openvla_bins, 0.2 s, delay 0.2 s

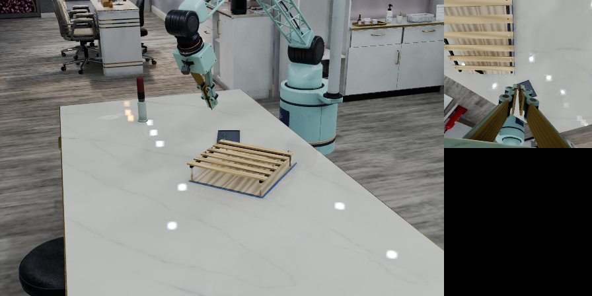R -39 -175 1921, 27 69 67, -81 -21 54, 5. Base. Camera 786, -1 -93 -38

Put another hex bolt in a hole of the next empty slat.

122 148 106 110 108 128 0 128 128 128
